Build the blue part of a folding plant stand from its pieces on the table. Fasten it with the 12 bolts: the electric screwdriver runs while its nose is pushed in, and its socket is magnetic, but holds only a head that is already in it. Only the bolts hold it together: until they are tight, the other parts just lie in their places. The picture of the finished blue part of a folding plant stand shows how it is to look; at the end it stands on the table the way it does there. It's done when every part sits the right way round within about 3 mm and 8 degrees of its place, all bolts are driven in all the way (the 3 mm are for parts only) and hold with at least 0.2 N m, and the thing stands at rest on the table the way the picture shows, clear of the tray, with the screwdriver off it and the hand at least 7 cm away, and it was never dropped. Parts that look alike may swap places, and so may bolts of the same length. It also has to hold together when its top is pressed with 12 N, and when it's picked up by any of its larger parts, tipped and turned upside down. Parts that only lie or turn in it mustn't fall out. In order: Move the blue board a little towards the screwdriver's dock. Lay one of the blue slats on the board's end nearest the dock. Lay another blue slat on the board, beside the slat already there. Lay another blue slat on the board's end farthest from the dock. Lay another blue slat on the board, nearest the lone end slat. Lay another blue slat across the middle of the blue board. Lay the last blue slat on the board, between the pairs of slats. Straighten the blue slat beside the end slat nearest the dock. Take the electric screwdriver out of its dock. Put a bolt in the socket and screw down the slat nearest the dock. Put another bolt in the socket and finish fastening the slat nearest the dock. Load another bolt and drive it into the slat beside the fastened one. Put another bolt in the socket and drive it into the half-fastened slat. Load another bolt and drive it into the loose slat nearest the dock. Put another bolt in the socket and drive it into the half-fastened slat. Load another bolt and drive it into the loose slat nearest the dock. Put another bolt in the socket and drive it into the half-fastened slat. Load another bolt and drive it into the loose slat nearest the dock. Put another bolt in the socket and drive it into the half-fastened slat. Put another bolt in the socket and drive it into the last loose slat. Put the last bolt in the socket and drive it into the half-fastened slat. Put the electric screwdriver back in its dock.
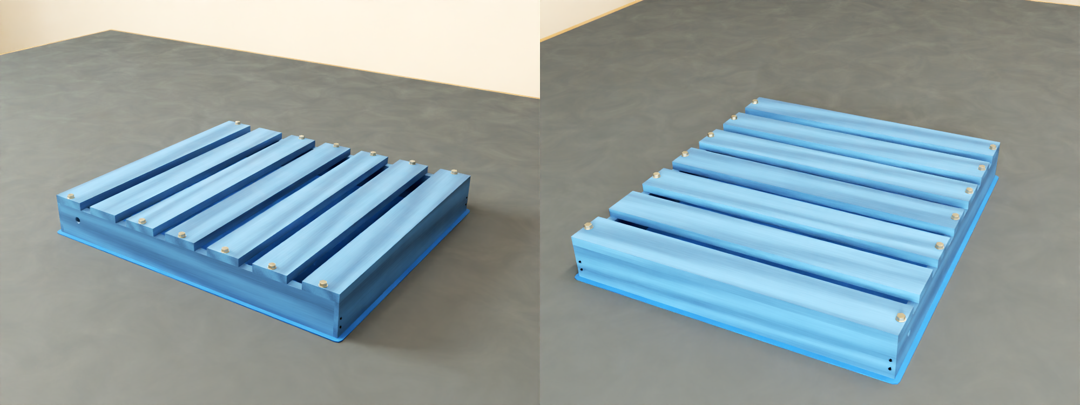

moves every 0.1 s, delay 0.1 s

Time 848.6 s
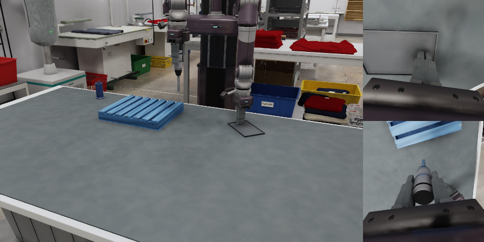C523 R495564563499600501548499588033e494457612 L563631559500600501482499598002e565505567

L500489501
L500486501
L500488502
L499492502
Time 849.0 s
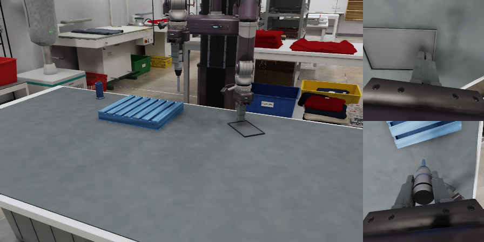C523 R495564563499600501548499588033e494457612 L564627559500600500482500598002e565500567

L499495502
hold
L500499501
hold
hold
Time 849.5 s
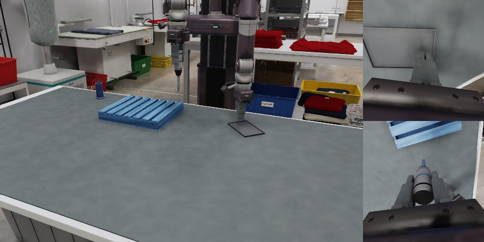C523 R495564563499600501548499588033e494457612 L563626559500600501482499598002e565499567

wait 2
L499499501498502501500
L497498501497505501500
L494497502495508501500
L492496501493512501500e498501524
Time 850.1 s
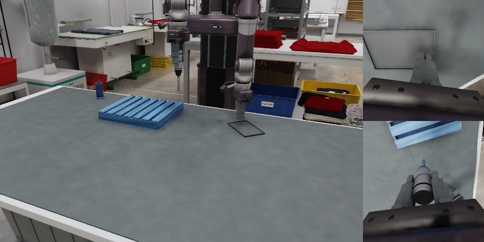C523 R495564563499600501548499588033e494457612 L562625559499600496489504599002e565499573

L490496499491516501500e499503533
Re499500499 L487495499489519501500e501506542
L486494500487520500500e502506543
L486494500487521500500
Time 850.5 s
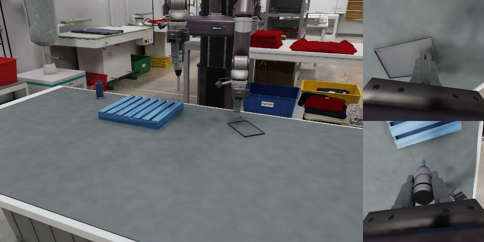C523 R495564563499600501548499588033e494458612 L557623558495598480516520597002e565500589

L486496500487522500500e496501513
L485495499486522499500e493499502
L485495500485522498500e491499498
L485494501485522498500e491501496
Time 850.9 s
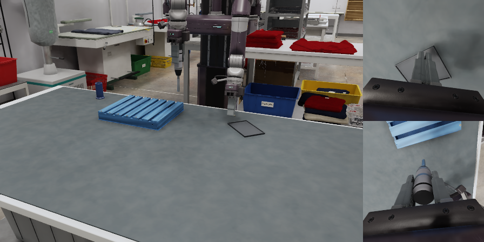C523 R495564563499600501548499588033e494457611 L550621557487592463548538579002e562500592

Re499503502 L485494501485521497500e491503496
L484494501484521497500e490506496
L484493500483521497500e491508496
L484492499483520496500e491509496
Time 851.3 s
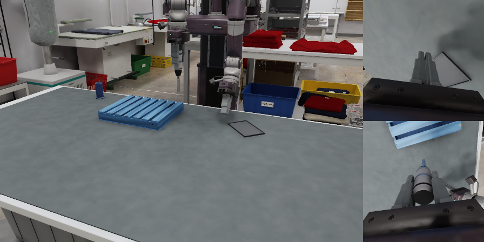C523 R495564563499600501548500588033e494457612 L543618557477582448571551548002e558502591

L484493500482519495500
L484493500482518495500
L484492500482518495500e494514501
L485492502481517495500
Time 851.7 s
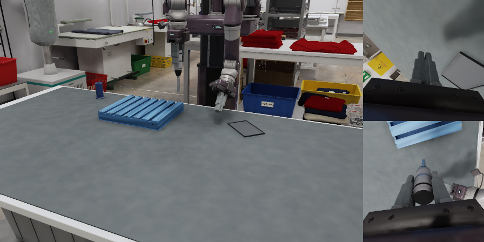C523 R495564563499600501548499588033e494458612 L536615556466568435584553511002e555507592

R500498501500498500500 L484492501481516495500
R500497501500495500500 L484492500481515495500
R501496501500491500500 L484492501480514494500
R505494501499487500500 L484491502479514494500
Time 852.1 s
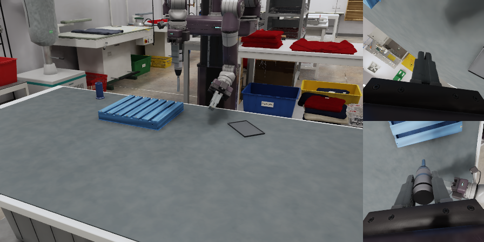C523 R495564563499600501540499591033e494458612 L529612556455551427587543476002e553514595

R512494499499484501500 L485491501479513494500
R519495497500481501500 L485491501479512494500
R528497495500481500500 L485491502479510494500
R534500493499483500500 L484491502479509494500
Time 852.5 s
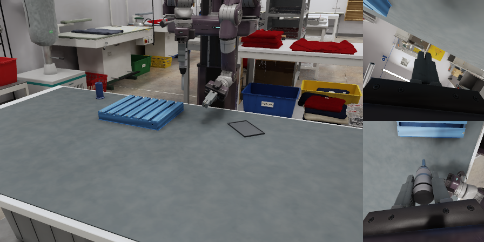C523 R504562561498600500514500599033e499458612 L522608556445531422583522450002e552522598

R534502492499486500500 L486492502481508495500
R530504493500489499500 L490493502484507496500
R522505496500492499500 L493495502488504497500
R514505498499495500500 L495497502493502498500
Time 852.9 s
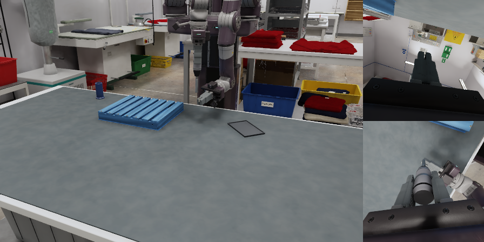C523 R517565558498600500496500600033e506463610 L517605557439515422579503439002e551528600

R507503499 L497498502497501499500
R502501501
R500500501
hold
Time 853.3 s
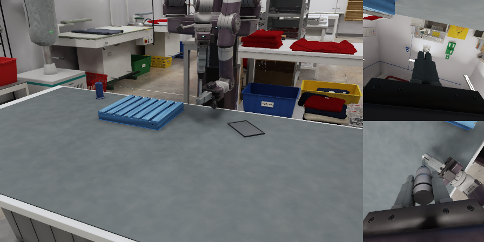C523 R519566557498600499494501600033e508464609 L516605557438514423578500438002e551529601

hold
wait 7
R499498502
R497499502
R495501501
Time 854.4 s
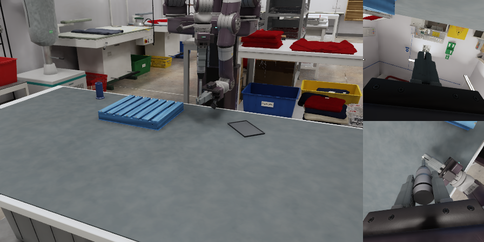C523 R518567557498600499494501600033e507464609 L516605557438514423578501438002e551529601

R494502501
R495502501
R497501502 L500498501
R499501502
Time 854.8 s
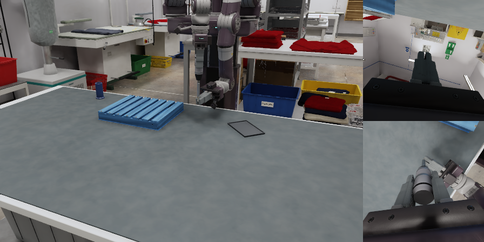C523 R516568557498600499494501600033e506465609 L516605557438514423578501438002e551529601

hold
R500500501
hold
hold
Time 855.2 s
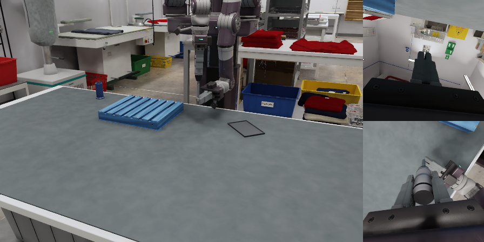C523 R516569557498600499494501600033e506465609 L516605557438514423578501438002e551529601

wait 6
R500500502
hold
R501499502
R501499502500501500500
R499499501500509499500
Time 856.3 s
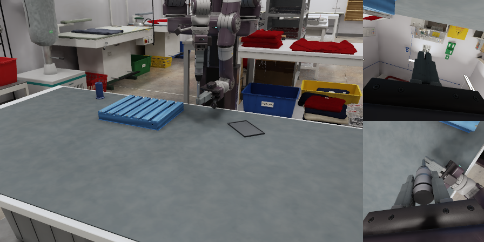C523 R517569557498600499495501600033e507465609 L516605557438514423578501438002e551529601

R499499501500517499500
R499499501500521500500
R499499501500521500500
R500499502500521500500
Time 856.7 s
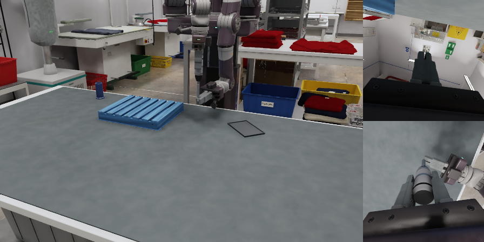C523 R516569557499600499524501597033e506465609 L516605557438514423578501438002e551529601

R500499502500521500500
R500498501500521500500
R500498501501521500500
R500498501500521500500
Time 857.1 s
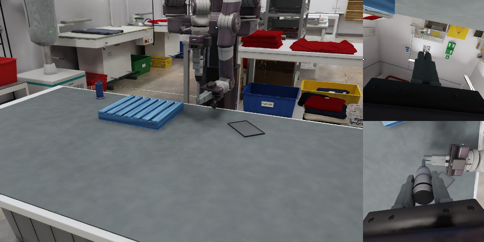C523 R516569557498600500555501584033e506466608 L516605557438514423578501438001e551529601

R499498502500521500500
R499498502500521500500
R499498502500521500500
R500498501500521500500
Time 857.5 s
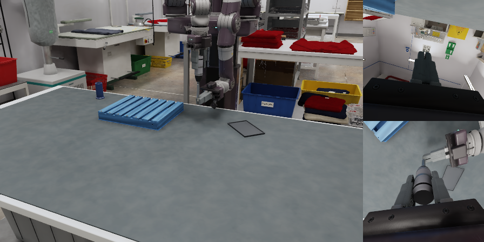C523 R516569557499600500579501561033e506466608 L516605557438514423578501438001e551529601

R500498501500521500500
R500498501500521500500
R499498502500519500500
R499498502500506500500
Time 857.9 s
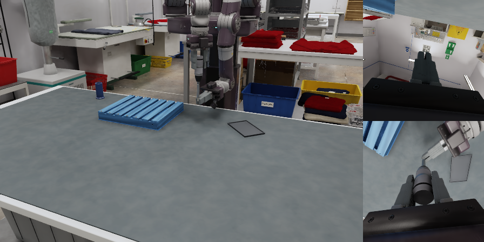C523 R516569557499600501594501534033e506466608 L516605557438514423578501438001e551529601

R500498502500494500500
R500498502500493500500
hold
hold
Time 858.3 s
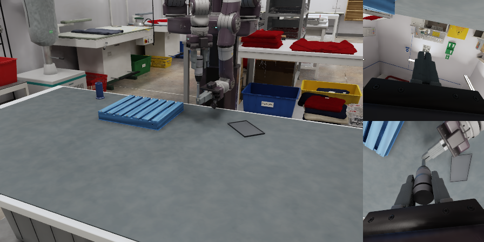C523 R516569557499600500592500540033e506466608 L516605557438514423578501438001e551529601

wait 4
L500500501500500500514
L500500501500500500511
hold
hold
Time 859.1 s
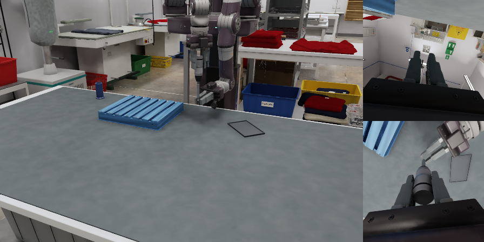C523 R516569557499600501592500540033e506466608 L516605557438514423578501438012e551529601

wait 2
R500498501
R500497501 L500498502
R499495501 L501498503
R499493502 L503499505
R499492502 L505499506500500499500
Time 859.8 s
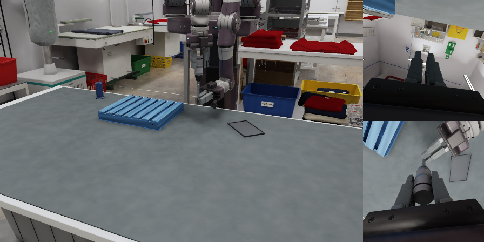C523 R516568557499600501592500540033e506465609 L517605557438514423578501438012e551529601

R498490502500499500500 L507500504501499498500
R494489503500497500500 L509503498503498496500
R486489505500494500500 L512507488506496491500
R477491508500490500500 L516511479509494487500
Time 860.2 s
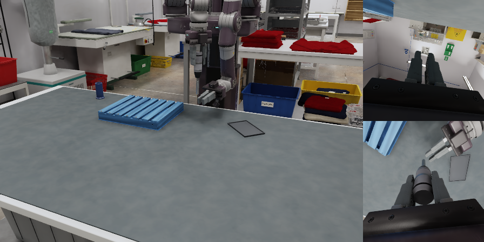C523 R514564558499600501590500543033e504462610 L520606557441520422580499440012e553525599

R469494509500486500500 L522513472513493485500
R463498507500484501500 L528514469516492482500
R460503502500483501500 L533513472518491481500
R460509497500483500500 L537510477520491482500
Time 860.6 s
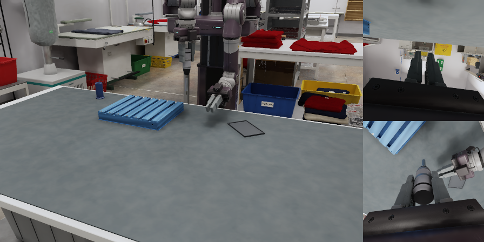C523 R500563560499600500579500562033e495459611 L531613544458548423584490447012e557514590

R461515491500484500500 L540506484522492484500
R462518485499485501500 L542501491523492485500
R464520482499487501500 L544495499523493486500
R468521482499488500500 L543490506524493488500
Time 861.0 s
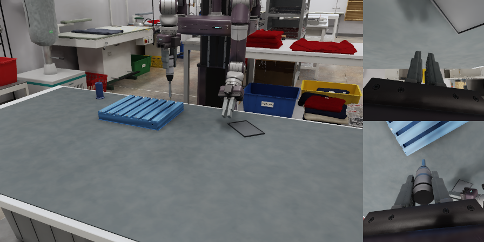C523 R482571555499600501562500579033e485469606 L549615537481578441587485453012e564499582

R473520484499490500500 L542484513525494491500
R479519489499492501500 L539480519525494493500
R486517492499495501500 L537477523524495494500e518467488
R492514496499497500500 L533476524522496496500e517468483
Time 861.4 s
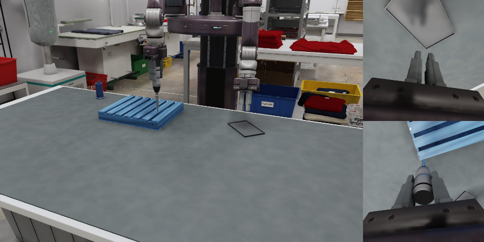C523 R471580549499600501550500587033e480480602 L567608544496596472589491456012e573483578

R496511498 L527478522518496498500
R499509500 L520482519515497500500
R501504501 L513486514510498500500
R501500501 L508490509506499499500
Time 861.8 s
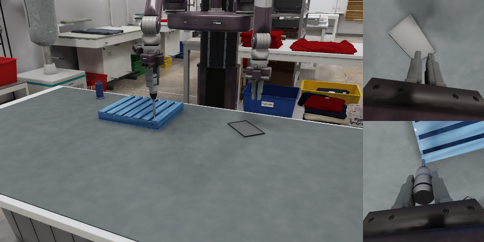C523 R470585547499600500548500588033e479483600 L578599552499600497591500459012e579474576

L503495505
L500498502
hold
hold
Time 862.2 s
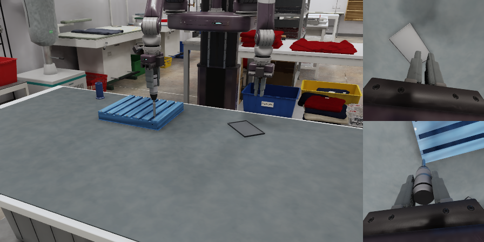C523 R470586547499600500548500588033e479484600 L580598554500600501591500460012e579474576

hold
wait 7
R500500501
R500501500
hold
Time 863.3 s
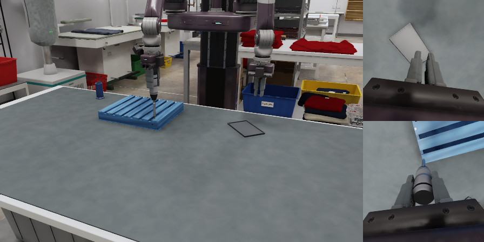C523 R470586547499600500548500588033e479484600 L580598554500600501591500460012e579474576

R499499501
R499499502
R500499502
R501498503
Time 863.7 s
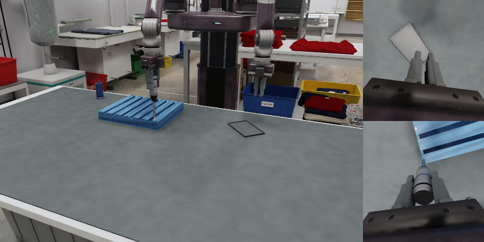C523 R470587547499600500548500588033e479485600 L580598554500600501591500460012e579474576

hold
R500498503
R500499503
R499499503
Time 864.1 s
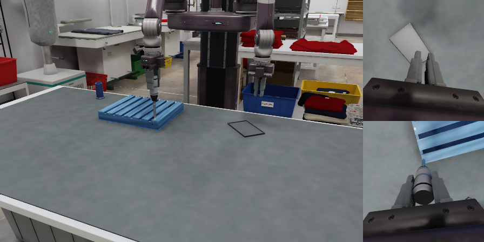C523 R470587548499600500548500588033e479484600 L580598554500600501591500460012e579474576

R498499502
R498499501
R498499500
R499499500
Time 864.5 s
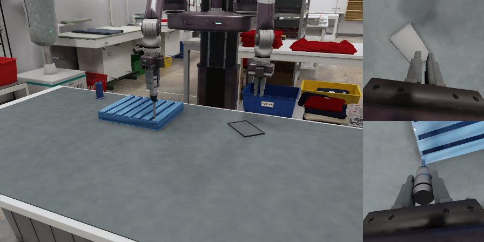C523 R470587548499600500548500588033e479485600 L580598554500600501591500460012e579474576

R501499500
R502499501
R502499501
R502498501
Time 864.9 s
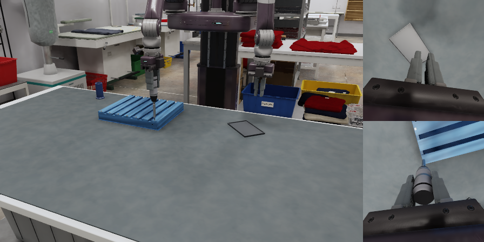C523 R470588547499600500548501588033e479485600 L580598554500600501591500460012e579474576

R502498501
R500500502
R498500502
R498499502
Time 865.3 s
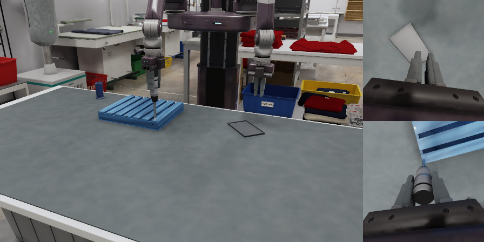C523 R471588547499600500548501588033e479485600 L580598554500600501591500460012e579474576

hold
hold
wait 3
R499500502
R499502502
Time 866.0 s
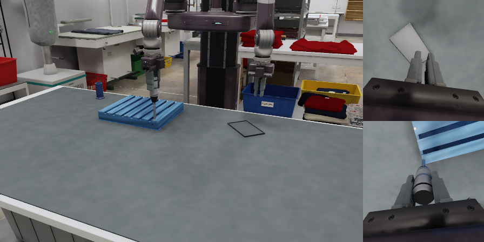C523 R470588547499600500548501588033e479486600 L580598554500600501591500460012e579474576

R500504502
R500505501
R500504501
R499505502
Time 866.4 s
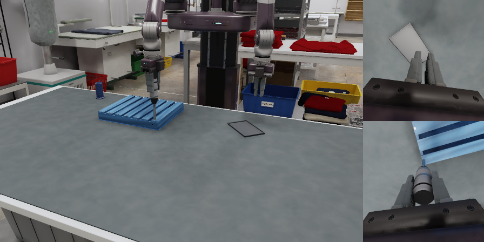C523 R470590547499600500548500588033e479488600 L580598554500600501591500460012e579474575

R499505502500500500500
hold
hold
hold
